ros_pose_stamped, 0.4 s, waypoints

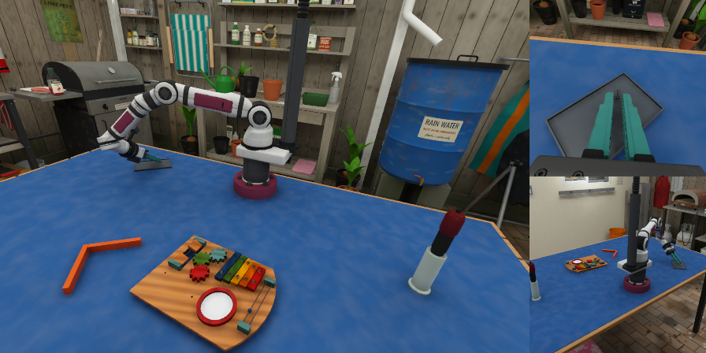R 9 -471 30, -82 0 -57, 1 100 -1, 11. Camera 786 292 485, -85 -28 -46, -34 94 7
pose: {position: {x: 0.0091, y: -0.4705, z: 0.0296}, orientation: {x: -0.004, y: -0.887, z: 0.002, w: 0.461}}
gripper: {position: 0.0115}

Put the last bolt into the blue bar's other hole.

pose: {position: {x: -0.0049, y: -0.4700, z: 0.0160}, orientation: {x: -0.008, y: -0.887, z: 0.000, w: 0.461}}
